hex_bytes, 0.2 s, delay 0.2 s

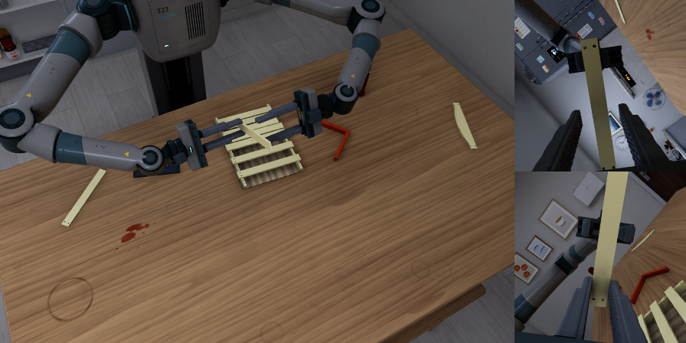R -35 911 776, 89 0 46, 23 87 -44, 23. L 32 873 736, -89 1 -46, 23 87 -44, 52. Base. Camera 1133, 2 82 57, 100 -2 0

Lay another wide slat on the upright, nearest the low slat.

81C7D67C87D67E7735D908127F46497D28368C797C800800800
